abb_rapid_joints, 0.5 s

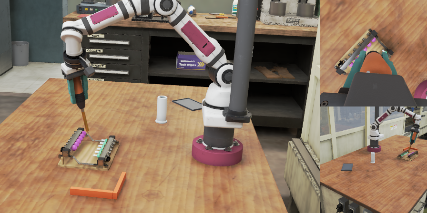R joints -16 39 76 -48 87 51, 460 41 192, 0 -38 -92, -79 -57 23, 32. Camera 150 1472 652, 3 -95 -31, -100 -5 5
MoveAbsJ [-16.3,38.7,75.9,-48.0,86.7,51.3], vmax, fine, tool0;
g_MoveTo 32.1;

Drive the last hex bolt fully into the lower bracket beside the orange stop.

MoveAbsJ [-29.0,31.8,90.0,-41.1,75.4,84.7], vmax, fine, tool0;
g_MoveTo 0.0;
